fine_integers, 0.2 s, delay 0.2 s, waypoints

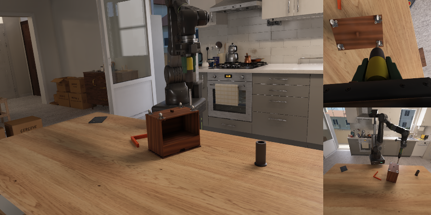R 402 225 376, -1 0 -100, -86 52 0, 37. Base. Camera 1569 683 503, -86 -45 -23, -45 89 -7
40165,22536,37613,15425,-27292,14,3721,0,0,0

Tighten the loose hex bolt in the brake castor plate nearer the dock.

40136,22433,36786,15412,-27289,11,2723,-6,-22,0
